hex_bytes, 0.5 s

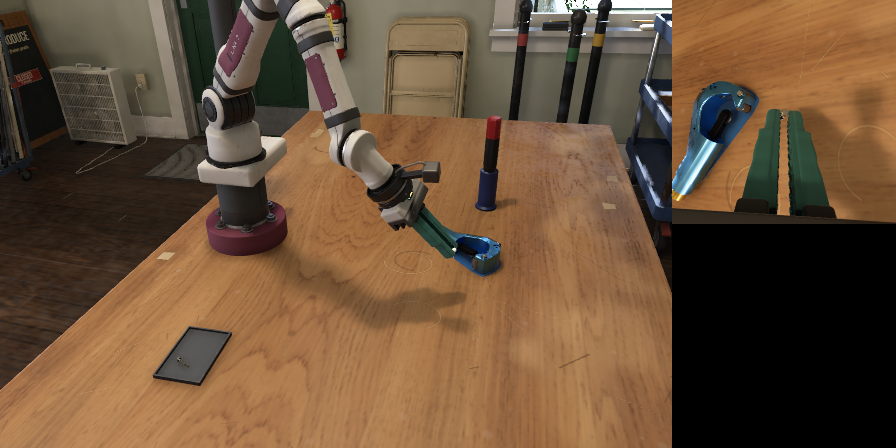R 164 484 760, 63 77 4, -42 38 -82, 6. Camera 581, -2 49 87, 100 5 0

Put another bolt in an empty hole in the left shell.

86F5F69848B9769395FF4
